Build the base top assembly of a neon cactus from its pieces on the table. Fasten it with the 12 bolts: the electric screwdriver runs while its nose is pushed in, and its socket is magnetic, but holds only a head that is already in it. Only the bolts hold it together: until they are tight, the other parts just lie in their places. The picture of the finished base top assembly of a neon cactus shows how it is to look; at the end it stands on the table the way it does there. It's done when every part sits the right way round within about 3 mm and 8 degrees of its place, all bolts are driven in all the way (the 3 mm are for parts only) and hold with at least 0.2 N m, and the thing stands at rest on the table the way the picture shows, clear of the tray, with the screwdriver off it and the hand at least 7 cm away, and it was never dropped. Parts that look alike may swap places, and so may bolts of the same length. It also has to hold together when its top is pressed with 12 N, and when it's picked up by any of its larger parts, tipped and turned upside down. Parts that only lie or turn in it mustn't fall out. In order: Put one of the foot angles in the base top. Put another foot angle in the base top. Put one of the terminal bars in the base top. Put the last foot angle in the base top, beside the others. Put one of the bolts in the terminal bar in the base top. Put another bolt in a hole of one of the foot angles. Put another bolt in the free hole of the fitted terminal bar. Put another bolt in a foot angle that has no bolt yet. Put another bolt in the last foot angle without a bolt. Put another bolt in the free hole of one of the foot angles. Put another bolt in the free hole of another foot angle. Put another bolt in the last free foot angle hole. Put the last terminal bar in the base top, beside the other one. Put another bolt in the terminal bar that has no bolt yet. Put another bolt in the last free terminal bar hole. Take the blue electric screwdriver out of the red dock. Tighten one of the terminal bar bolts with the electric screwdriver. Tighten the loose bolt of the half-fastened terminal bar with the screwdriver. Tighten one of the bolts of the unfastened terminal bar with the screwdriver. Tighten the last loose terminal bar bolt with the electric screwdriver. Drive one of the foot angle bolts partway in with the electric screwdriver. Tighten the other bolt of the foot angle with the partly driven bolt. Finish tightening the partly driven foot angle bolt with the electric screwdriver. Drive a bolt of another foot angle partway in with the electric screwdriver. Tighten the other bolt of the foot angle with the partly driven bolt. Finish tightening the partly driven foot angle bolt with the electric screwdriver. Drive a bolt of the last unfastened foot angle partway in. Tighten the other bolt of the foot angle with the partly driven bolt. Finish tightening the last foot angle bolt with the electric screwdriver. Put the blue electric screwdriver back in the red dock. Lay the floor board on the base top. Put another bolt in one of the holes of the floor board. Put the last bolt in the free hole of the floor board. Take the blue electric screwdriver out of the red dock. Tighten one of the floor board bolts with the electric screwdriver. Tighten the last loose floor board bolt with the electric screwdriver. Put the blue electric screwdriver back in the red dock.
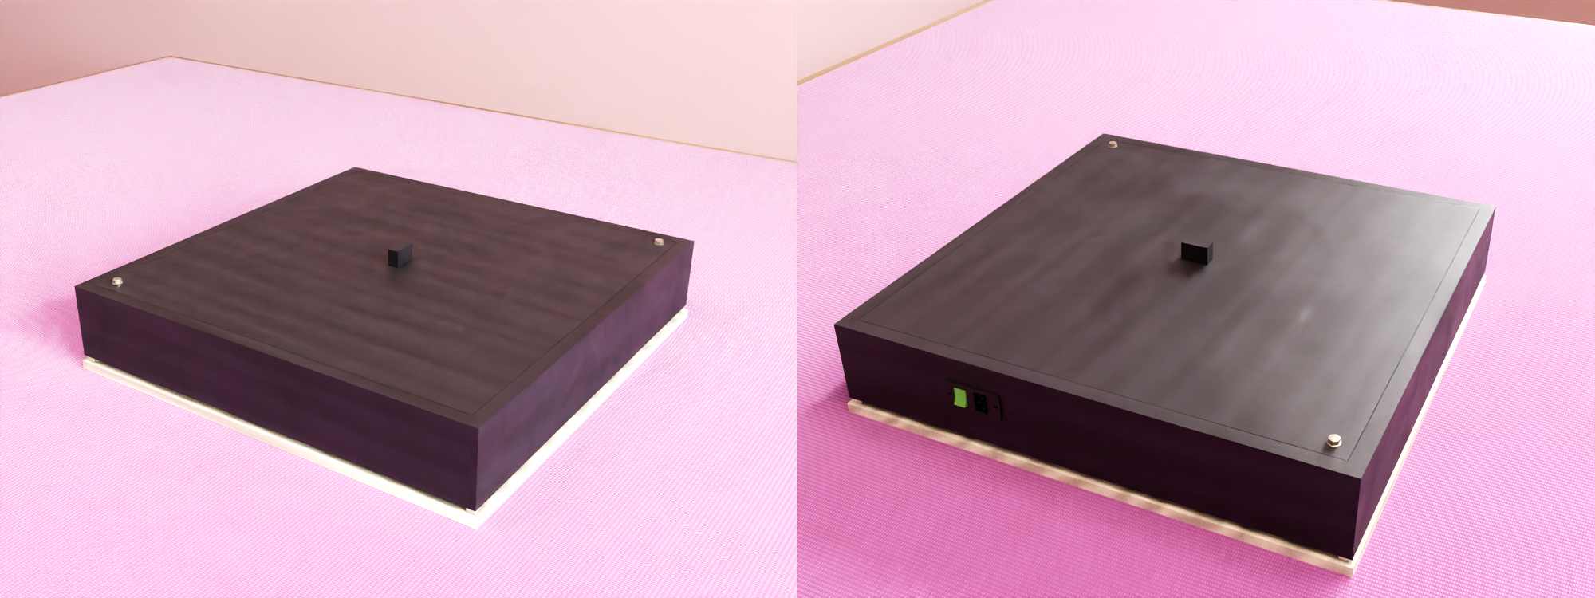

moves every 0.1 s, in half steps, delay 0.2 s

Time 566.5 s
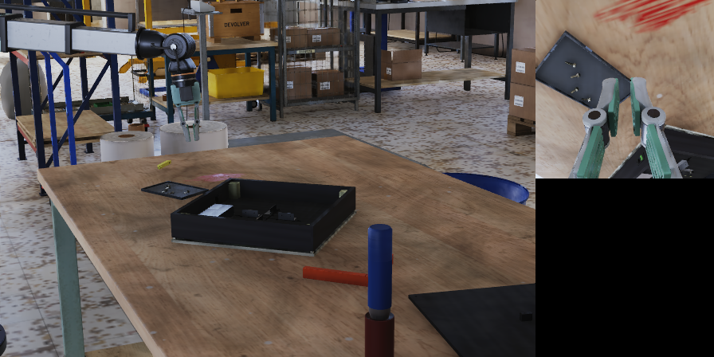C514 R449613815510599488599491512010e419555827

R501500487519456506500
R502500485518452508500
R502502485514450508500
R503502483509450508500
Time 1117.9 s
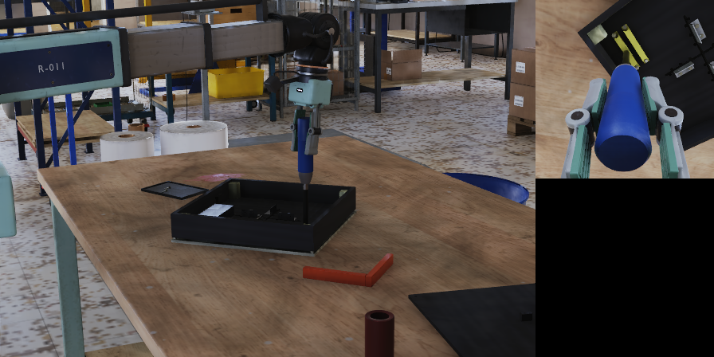C514 R516594685489599492439500580031e503538675

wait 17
R500500500
hold
R500502500
R500502500
R500502500
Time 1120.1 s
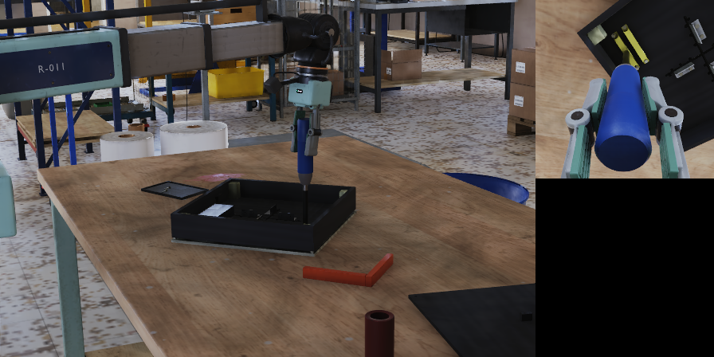C514 R516594685489599492439500580031e503538675

R500502500
R500502500
hold
hold
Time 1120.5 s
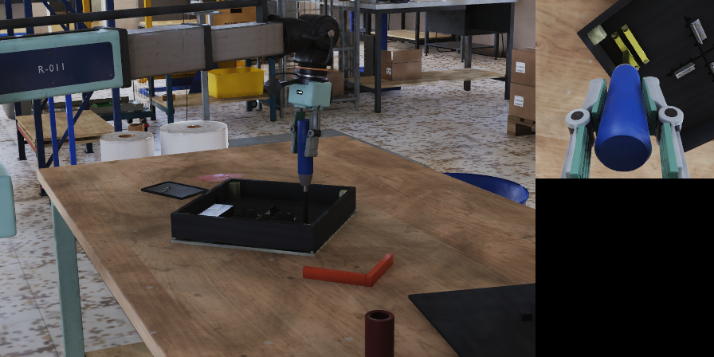C514 R516595685489599492439500580031e503539675

hold
hold
hold
hold
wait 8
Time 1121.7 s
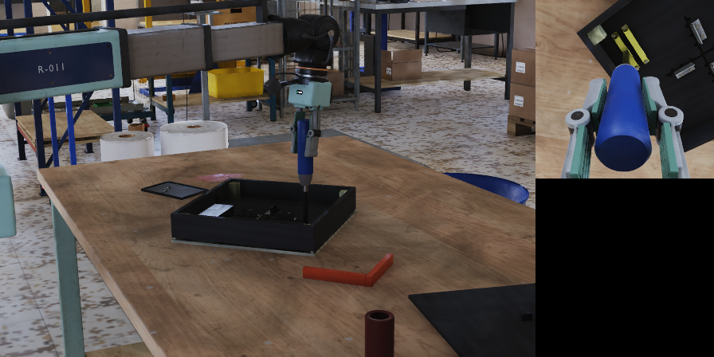C514 R516595685489599492439500580031e503539675

hold
hold
hold
hold
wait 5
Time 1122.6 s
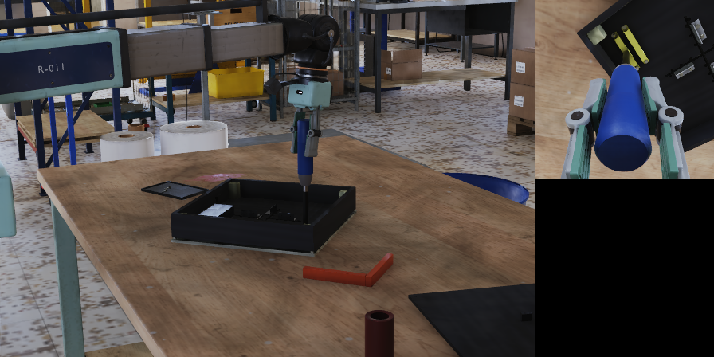C514 R516595685489599492439500580031e503539675

hold
hold
hold
hold
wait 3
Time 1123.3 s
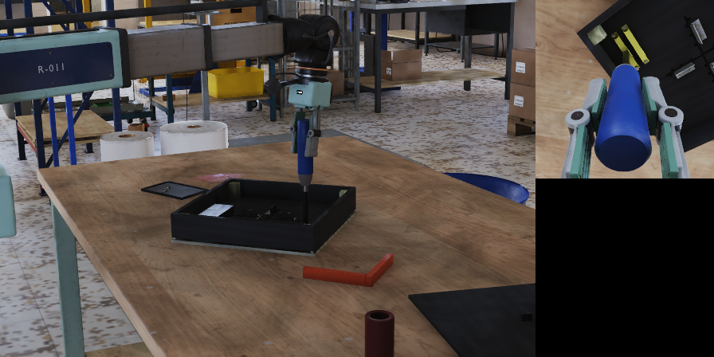C514 R516595685489599492439500580031e503539675

hold
hold
hold
hold
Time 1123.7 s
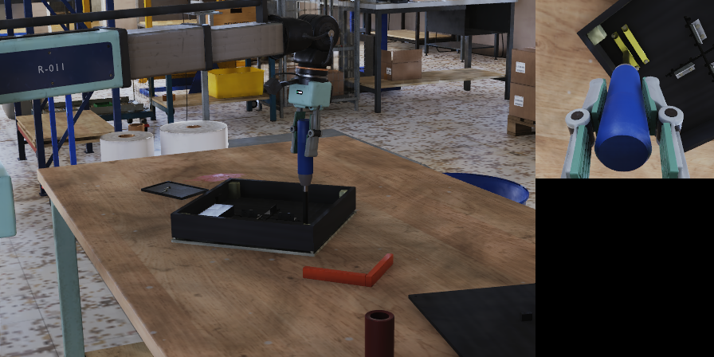C514 R516595685489599492439500580031e503539675

hold
hold
hold
hold
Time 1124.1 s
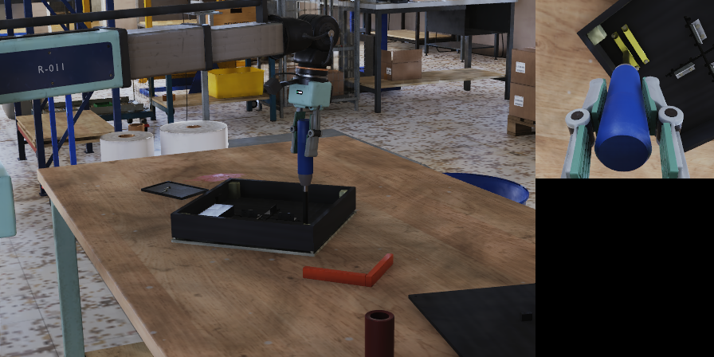C514 R516595685489599492439500580031e503539675

hold
hold
hold
hold
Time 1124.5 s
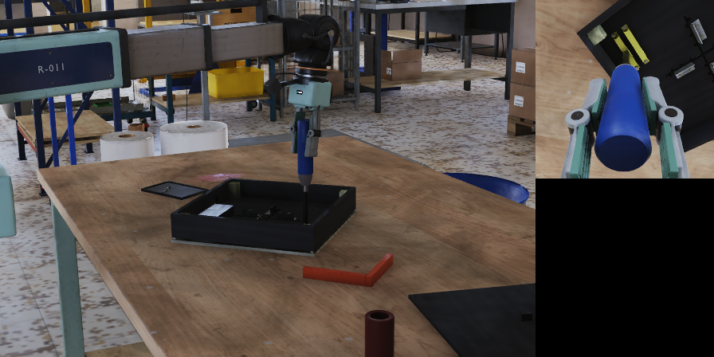C514 R516595685489599492439500580031e503539675

hold
hold
hold
hold
R500500500
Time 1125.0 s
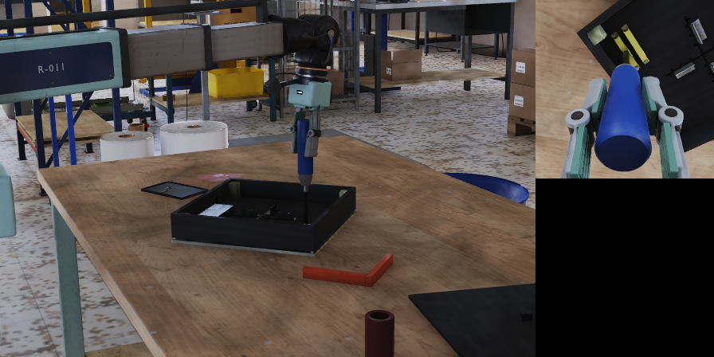C514 R516595685489599492439500580031e503539675

R500498500
R500492500
R500488500
R500482500
R502480501
R505482507
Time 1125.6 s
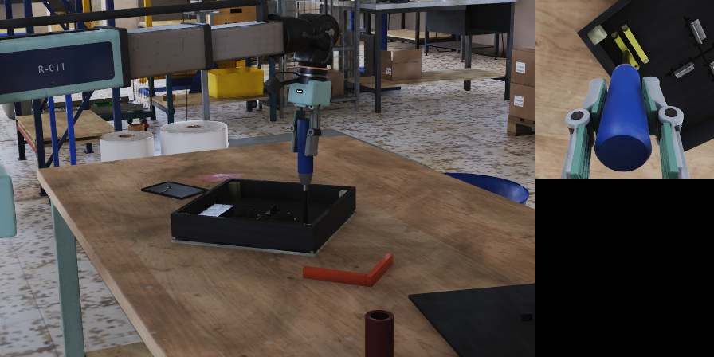C514 R516594685489599492439500580031e503538675

R509484517
R518488533
R524490546
R527496550
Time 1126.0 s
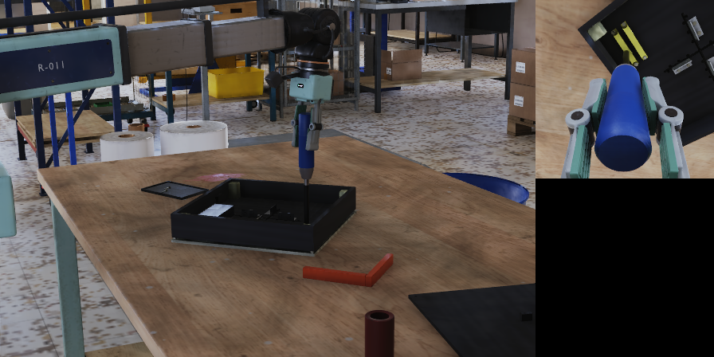C514 R517591686489599492439500580031e504536676

R522500542
R515506529
R508508518
R504508509
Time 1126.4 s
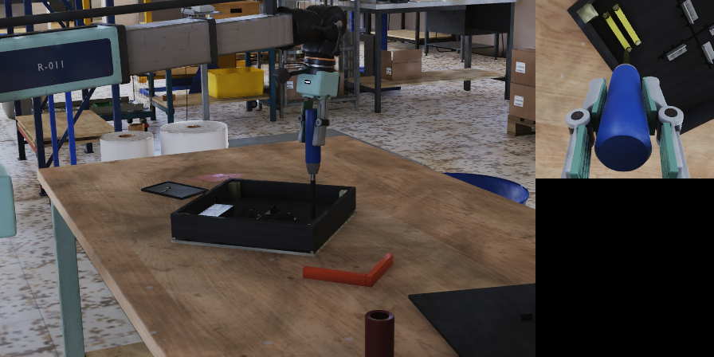C514 R521591693489599492439500579031e508535683

R502508505
hold
hold
hold
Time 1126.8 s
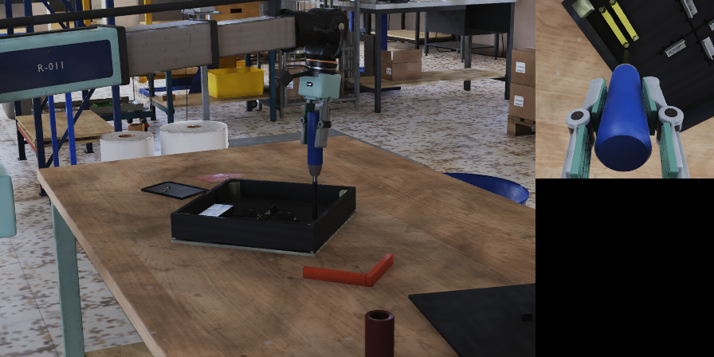C514 R522593695489599492439500580031e509537685

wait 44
R497498498
R494500494
R491502492
R489504491
R491504492
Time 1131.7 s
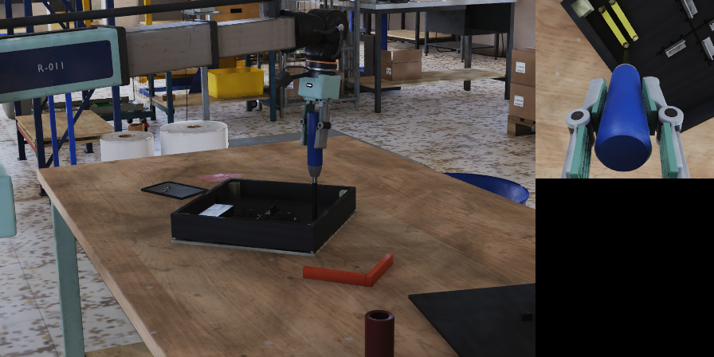C514 R522593695489599492439500580031e508537685

R492502493
hold
R497500498
hold
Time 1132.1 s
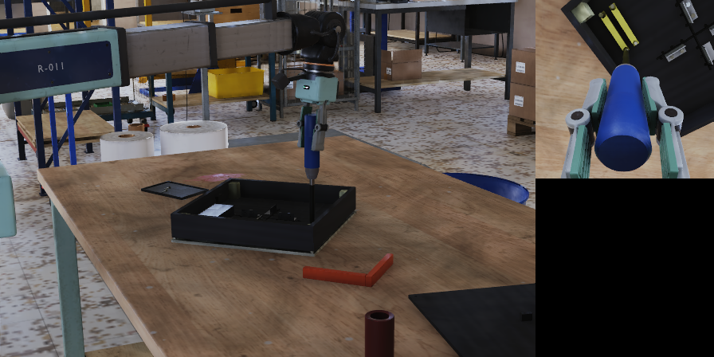C514 R520594694489599492439500580031e507538683

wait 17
R500500500
hold
R500502500
hold
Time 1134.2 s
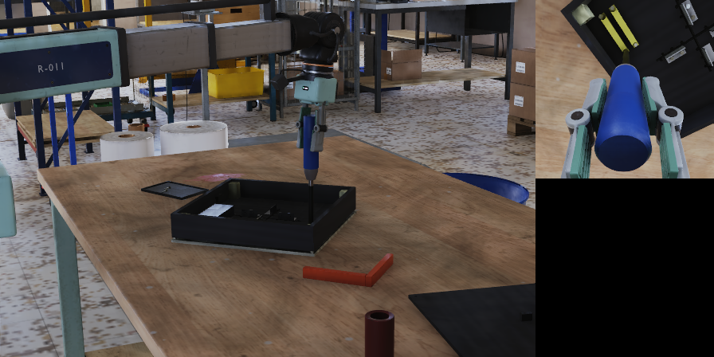C514 R520594693489599492439500580031e507538683

R500502500
hold
R500502500
hold
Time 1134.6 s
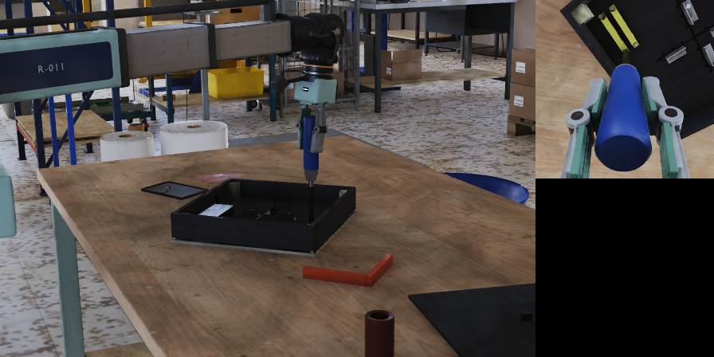C514 R520595693489599492439500580031e507539683

hold
hold
hold
hold
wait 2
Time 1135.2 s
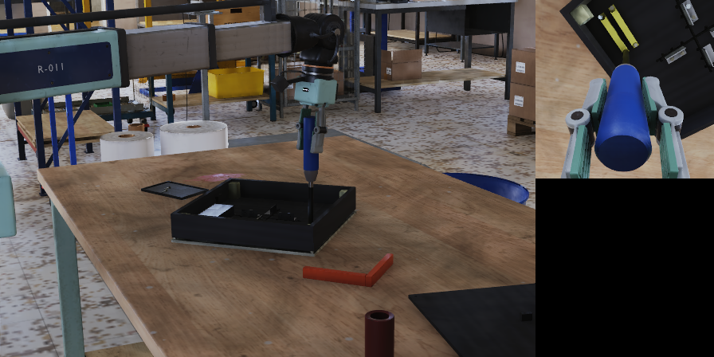C514 R520595693489599492439499580031e507539683

hold
hold
hold
hold
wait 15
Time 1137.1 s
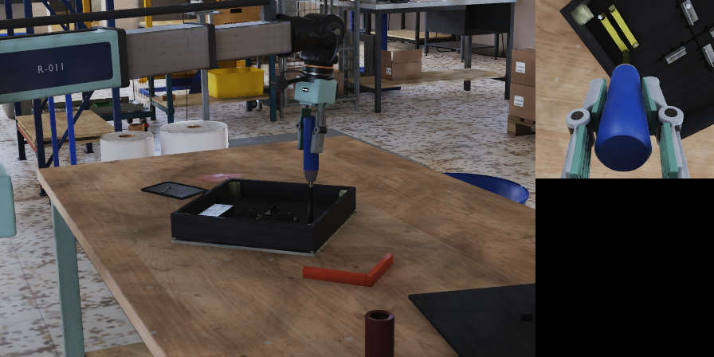C514 R520595693489599492439499580031e507539683

hold
hold
hold
hold
hold
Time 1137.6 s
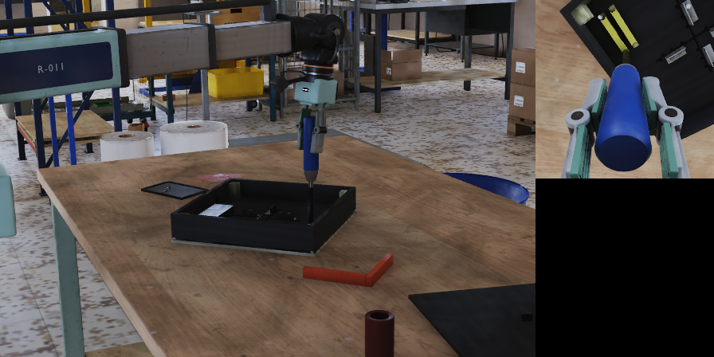C514 R520595693489599492439499580031e507539683

hold
hold
hold
hold
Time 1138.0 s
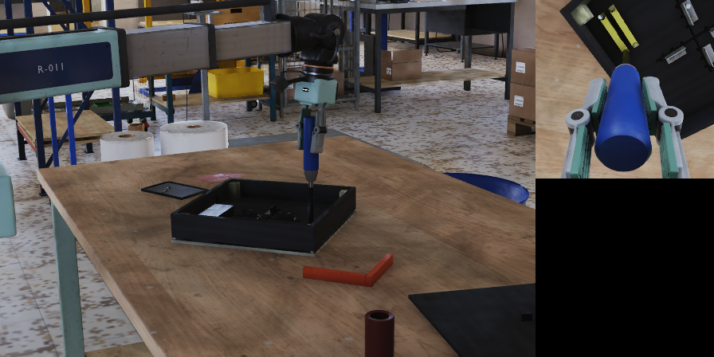C514 R520595693489599492439499580031e507539683

hold
hold
hold
hold
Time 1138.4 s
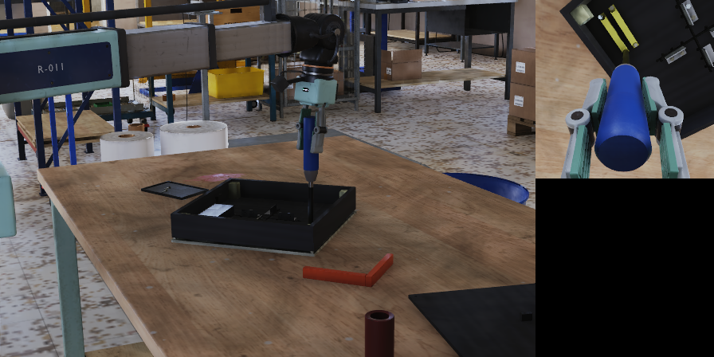C514 R520595693489599492439499580031e507539683

hold
hold
hold
hold
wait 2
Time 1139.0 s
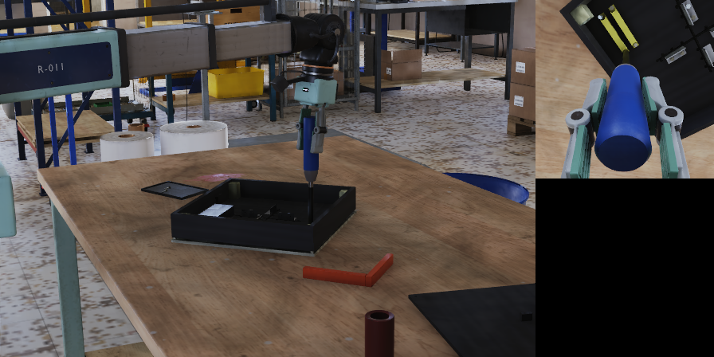C514 R520595693489599492439499580031e507539683

hold
hold
hold
hold
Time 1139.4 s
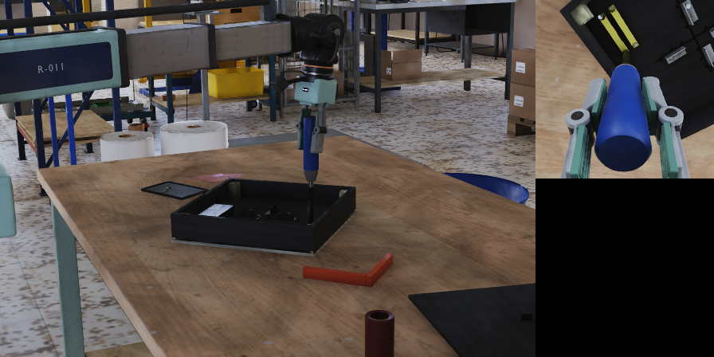C514 R520595693489599492439499580031e507539683

R499500497
hold
hold
hold
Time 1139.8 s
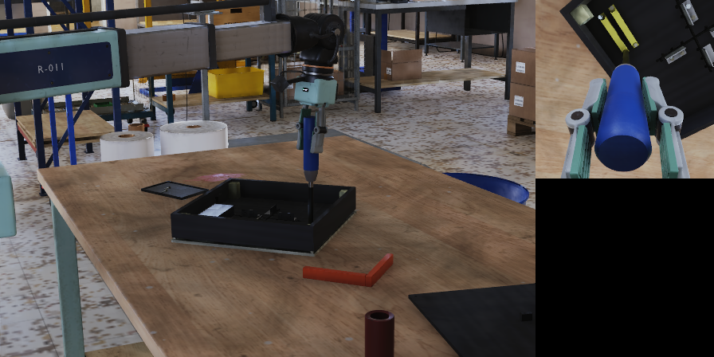C514 R520595693489599492439499580031e507539683

hold
R500498500
hold
hold
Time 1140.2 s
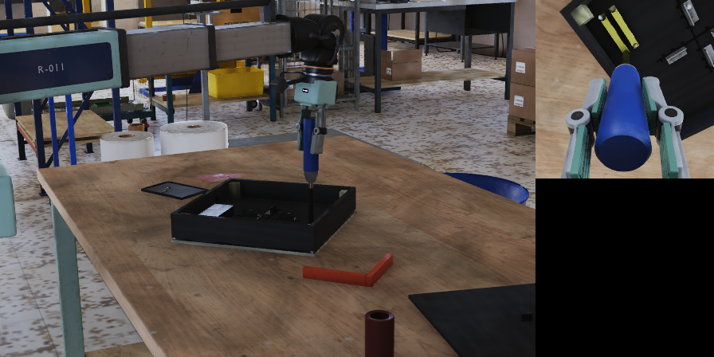C514 R520595693489599492439499580031e507539683

hold
hold
hold
hold
hold
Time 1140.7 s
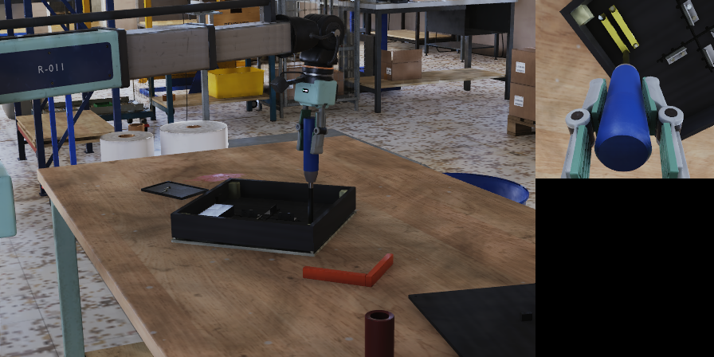C514 R520595693489599492439499580031e507539683

hold
hold
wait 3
R500500500
hold
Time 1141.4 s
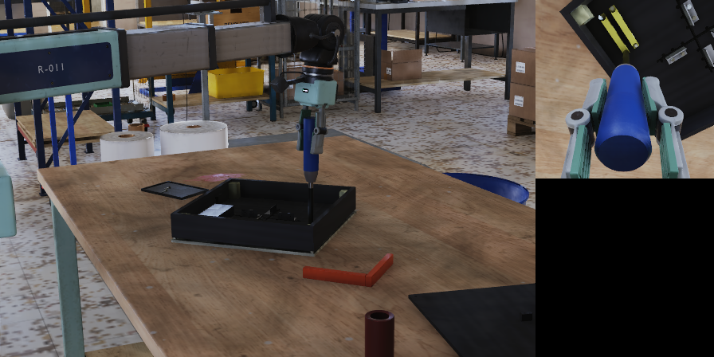C514 R520595693489599492439499580031e507539683

R500502500
hold
hold
hold
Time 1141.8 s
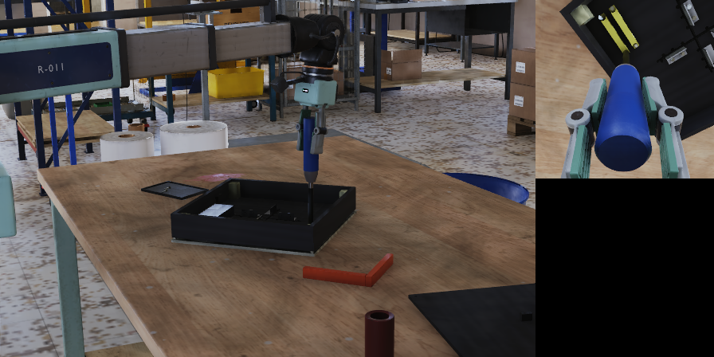C514 R520595693489599492439500580031e507539683

hold
hold
hold
hold
hold
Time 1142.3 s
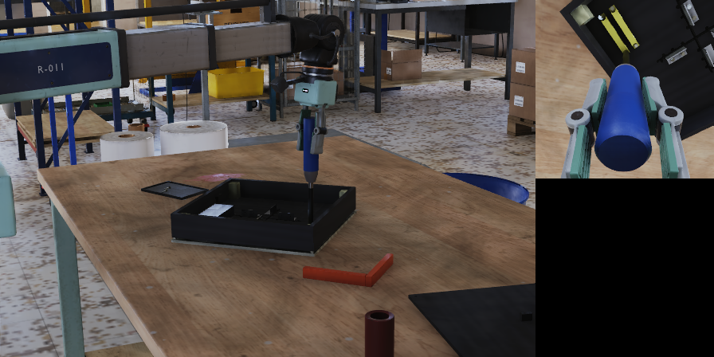C514 R520595693489599492439500580031e507539683

hold
hold
hold
hold
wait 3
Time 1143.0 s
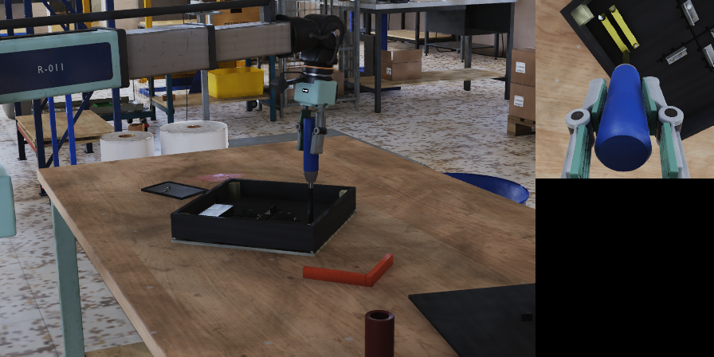C514 R520595693489599492439500580031e507539683

hold
hold
hold
hold
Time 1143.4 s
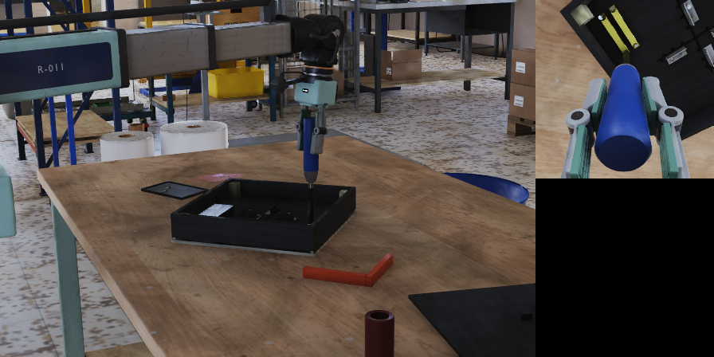C514 R520595693489599492439500580031e507539683

hold
hold
hold
hold
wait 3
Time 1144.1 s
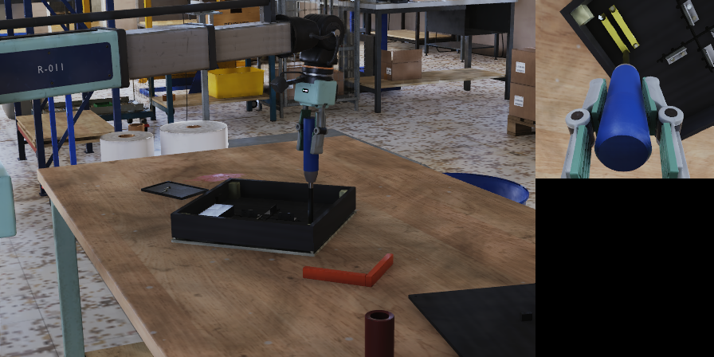C514 R520595693489599492439500580031e507539683

hold
hold
hold
hold
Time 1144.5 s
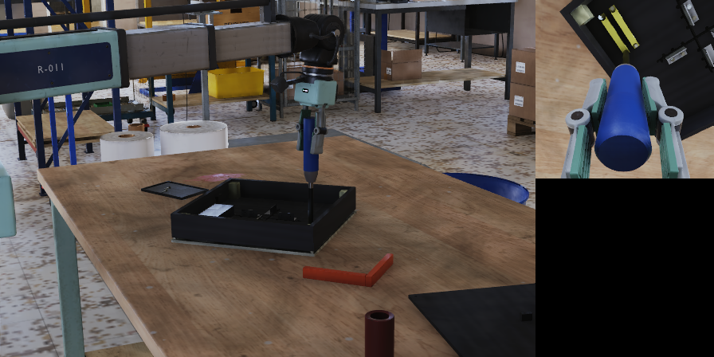C514 R520595693489599492439500580031e507539683

hold
hold
hold
hold
hold
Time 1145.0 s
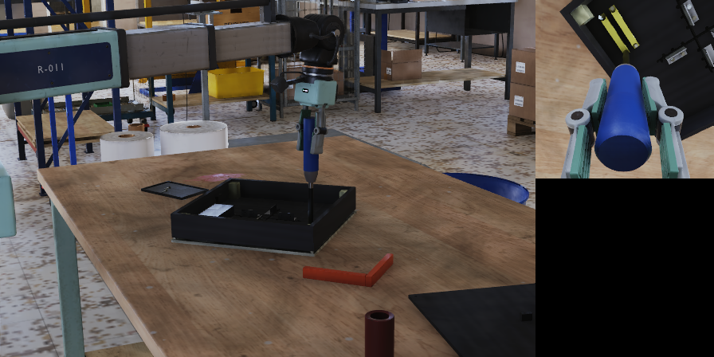C514 R520595693489599492439500580031e507539683

hold
hold
hold
hold
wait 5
